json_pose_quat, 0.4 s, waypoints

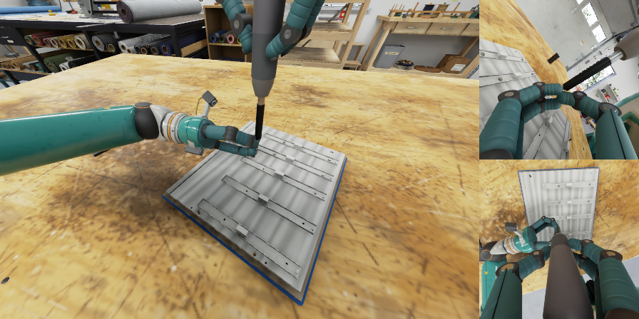R 406 53 245, -2 -4 -100, -33 -94 4, 21, tips 0 -18 143, 12 21 146, -12 19 146. L 404 44 94, -5 -100 -2, -65 1 76, 0, tips 0 5 129, 12 -4 130, -12 -4 130. Base. Head 15 45. Camera 187 21 277, 68 18 -71, 26 -97 0
{"right": {"position": [0.406, 0.053, 0.245], "rotation": [0.021, 0.985, -0.169, -0.005], "gripper": 0.021, "thumb": [0.000, -0.018, 0.143], "index": [0.012, 0.021, 0.146], "middle": [-0.012, 0.019, 0.146]}, "left": {"position": [0.404, 0.044, 0.094], "rotation": [0.662, 0.665, -0.261, 0.225], "gripper": 0.000, "thumb": [0.000, 0.005, 0.129], "index": [0.012, -0.004, 0.130], "middle": [-0.012, -0.004, 0.130]}, "base": [0.000, 0.000, 0.000], "head": [0.263, 0.786]}

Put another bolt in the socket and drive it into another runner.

{"right": {"position": [0.405, 0.052, 0.245], "rotation": [0.020, 0.985, -0.169, -0.005], "gripper": 0.006, "thumb": [0.000, 0.005, 0.131], "index": [0.012, -0.002, 0.137], "middle": [-0.012, 0.002, 0.140]}, "left": {"position": [0.404, 0.044, 0.095], "rotation": [0.662, 0.666, -0.261, 0.224], "thumb": [0.000, 0.004, 0.127], "index": [0.012, -0.002, 0.129], "middle": [-0.012, -0.002, 0.129]}, "head": [0.261, 0.785]}
